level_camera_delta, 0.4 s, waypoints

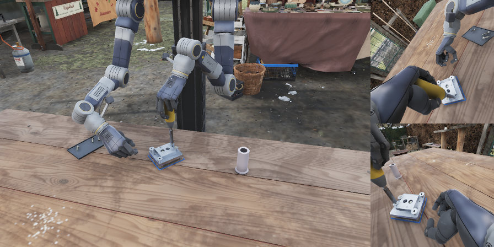R -211 606 785, 61 74 28, 42 0 -91, 11, tips 17 28 107, 17 66 108, 6 43 74, -10 40 66, -22 39 59. L -75 474 824, 6 100 3, 71 -6 70, 28, tips 17 -24 124, 24 -68 125, 6 -67 125, -11 -43 56, -22 -42 51. Base. Camera 662, -2 54 84, 100 4 0

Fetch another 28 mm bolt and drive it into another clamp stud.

R500500500500500500501t500500500i500500500m500500499r500500500l500500500 L501506501500500500485t503469489i498516495m500513495r500500500l501501501 B500500500
